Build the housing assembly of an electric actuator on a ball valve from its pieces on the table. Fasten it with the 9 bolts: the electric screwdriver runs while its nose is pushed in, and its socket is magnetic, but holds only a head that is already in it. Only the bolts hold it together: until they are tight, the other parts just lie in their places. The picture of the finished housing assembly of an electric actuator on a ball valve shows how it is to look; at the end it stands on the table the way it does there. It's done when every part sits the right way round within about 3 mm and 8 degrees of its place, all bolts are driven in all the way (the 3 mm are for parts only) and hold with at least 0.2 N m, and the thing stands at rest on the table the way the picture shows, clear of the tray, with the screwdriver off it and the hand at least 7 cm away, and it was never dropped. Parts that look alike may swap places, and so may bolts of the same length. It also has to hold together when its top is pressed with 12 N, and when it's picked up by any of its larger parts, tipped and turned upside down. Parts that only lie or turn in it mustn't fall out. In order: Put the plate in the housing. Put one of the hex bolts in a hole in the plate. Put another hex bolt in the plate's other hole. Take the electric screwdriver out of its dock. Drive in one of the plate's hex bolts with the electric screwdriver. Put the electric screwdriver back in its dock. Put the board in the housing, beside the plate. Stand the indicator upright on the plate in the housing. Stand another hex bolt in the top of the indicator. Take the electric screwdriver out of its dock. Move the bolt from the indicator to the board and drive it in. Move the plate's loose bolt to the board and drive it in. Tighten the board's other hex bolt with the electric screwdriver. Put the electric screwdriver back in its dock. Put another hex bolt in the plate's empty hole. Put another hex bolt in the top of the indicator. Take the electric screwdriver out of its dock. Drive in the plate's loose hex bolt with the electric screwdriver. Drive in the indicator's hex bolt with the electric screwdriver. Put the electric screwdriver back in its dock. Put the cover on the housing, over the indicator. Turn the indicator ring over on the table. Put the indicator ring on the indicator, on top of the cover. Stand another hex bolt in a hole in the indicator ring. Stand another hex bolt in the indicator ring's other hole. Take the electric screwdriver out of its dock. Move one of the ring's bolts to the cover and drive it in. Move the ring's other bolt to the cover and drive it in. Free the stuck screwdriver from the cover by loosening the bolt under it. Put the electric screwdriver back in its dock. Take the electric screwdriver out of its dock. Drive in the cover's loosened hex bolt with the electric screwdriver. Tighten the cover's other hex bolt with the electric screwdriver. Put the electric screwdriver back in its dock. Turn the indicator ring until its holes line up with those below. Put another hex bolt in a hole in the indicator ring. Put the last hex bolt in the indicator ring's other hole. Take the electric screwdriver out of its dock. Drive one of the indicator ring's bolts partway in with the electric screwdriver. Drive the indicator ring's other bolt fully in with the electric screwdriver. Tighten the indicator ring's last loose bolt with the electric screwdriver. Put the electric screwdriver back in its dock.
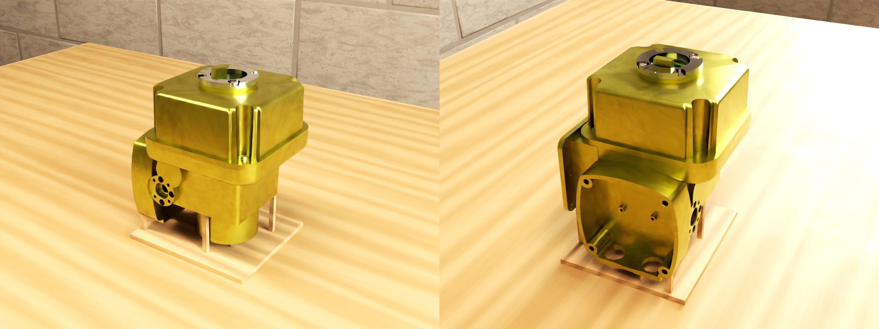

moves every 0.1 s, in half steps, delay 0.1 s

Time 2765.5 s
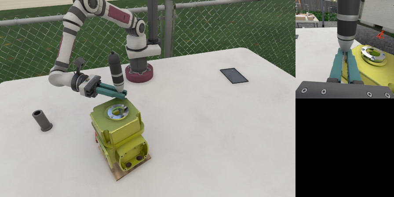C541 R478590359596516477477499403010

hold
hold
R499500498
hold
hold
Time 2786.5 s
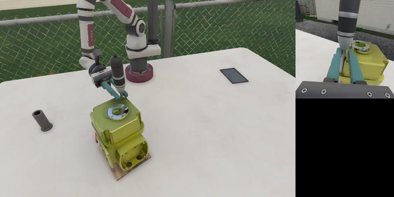C541 R476590356556514419418500443017

R495498496501538502500
R495500496500538500500
R495500498500534500500
R496500500500522500500
hold
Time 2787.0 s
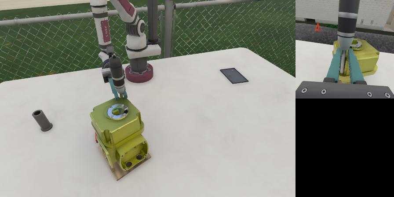C541 R475590355527515405404500472017

hold
R502500499500500500483
hold
R500500500
hold
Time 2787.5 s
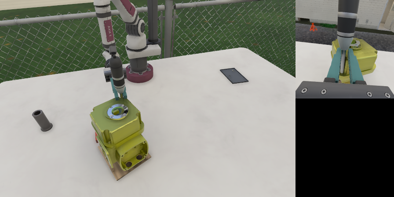C541 R475590355526515405403500474010

hold
hold
R499500498498498501500
R502498499498486501500
R502498499498474501500
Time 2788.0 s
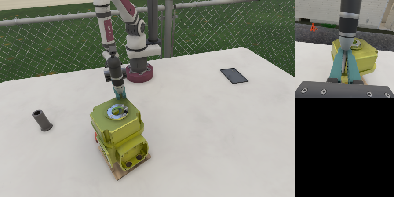C541 R475590355528515405404501472010

R502498499498468501500
R502498499499468503500
R504498498499468503500
R502498499498468501500
R502498499498468501500
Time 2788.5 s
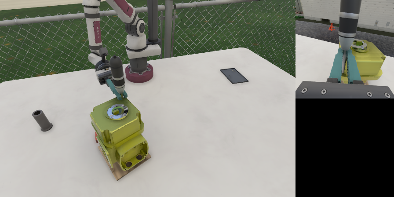C541 R477590356555516418417501445010

R502498499496468502500
R503498501496468502500
R503498501497468499500
R503498501497468499500
R501498502496468500500
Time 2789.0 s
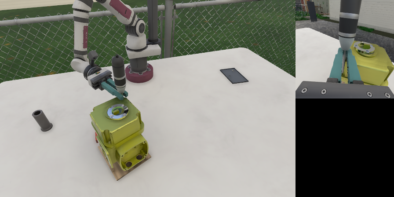C541 R478589357577515439438501422009

R501500502496468502500
R503500501498468501500
R503500501498468501500
R503500501497468499500
R502500504497468499500
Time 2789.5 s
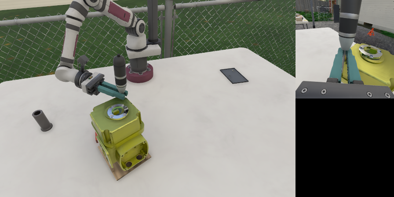C541 R479589358592516465465501406010

R502500504497472499500
R501500502498482501500
hold
hold
hold
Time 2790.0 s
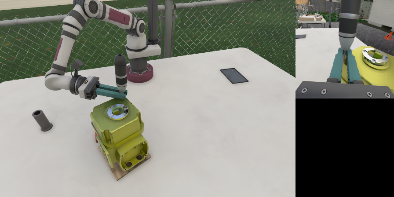C541 R479589359597516481481501402009

hold
hold
hold
hold
hold
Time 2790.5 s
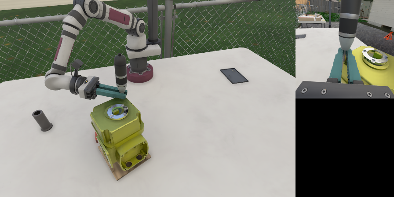C541 R479589359597516481481501402010

hold
R502502499499500498514
R502502499499500498507
hold
hold
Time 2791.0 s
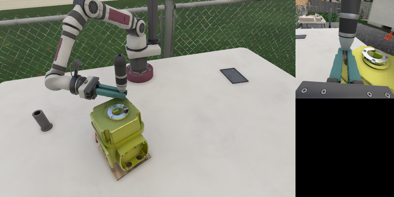C541 R479590359597515482481501402017

R499500498498504501500
R499498498497516499500
R498498496500530500500
R498500496500538500500
R498500496500538500500
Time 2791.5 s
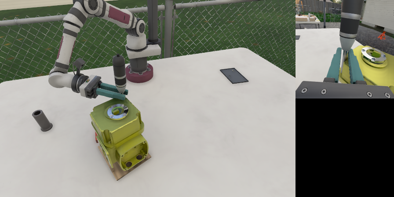C541 R479589358593515467467500406017

R497500495500538500500
R497500495500538500500
R498500496500538500500
R498500496501538502500
R497500495500536500500
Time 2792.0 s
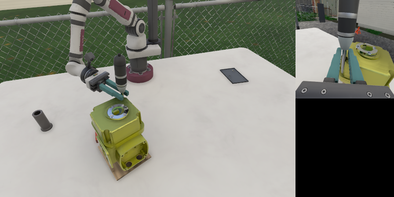C541 R478589357576514436436500423017

R497500495500536500500
R496500497500538500500
R496500497500538500500
R496500497500538500500
R496500497500538500500
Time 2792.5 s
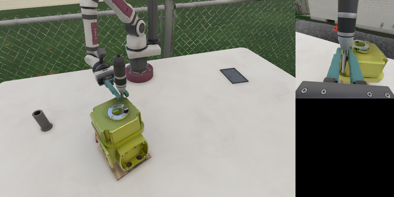C541 R477590356550515415414500450017

R496500497502538499500
R496500497500534500500
R499500498500522500500
hold
R499500498
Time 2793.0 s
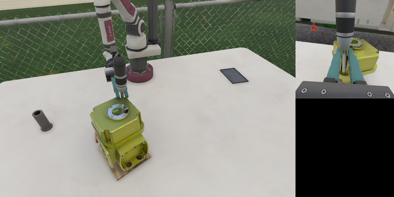C541 R476590356525515404403500475017

R499500498500500500483
hold
hold
R503500501
hold
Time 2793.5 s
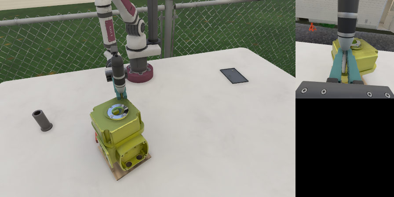C541 R476590356524515404403500475010

hold
R503500501501496497500
R505500502501484497500
R508498502501470497500
R506498503499466498500
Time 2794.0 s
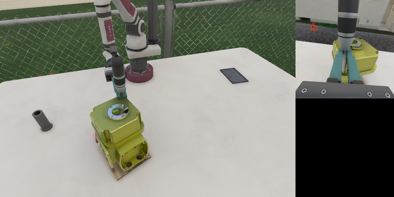C541 R476590356532516406405499468010

R506498503499466498500
R505500504501468497500
R505500504501466497500
R505500504501466497500
R506500503501468497500
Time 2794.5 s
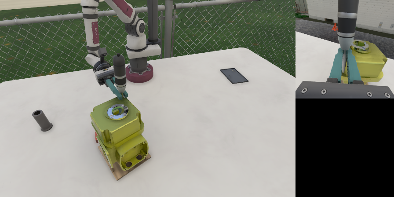C541 R477590357560515421420499440010

R505500504501468497500
R505500504501468497500
R505500504502466499500
R505500504502466499500
R503500505501468497500
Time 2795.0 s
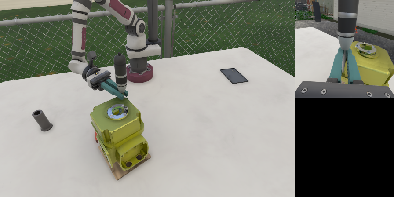C541 R478590358581516444443499418010

R503500505501470497500
R505500504504468498500
R505500504504466498500
R503500505502466499500
R502500504502470499500
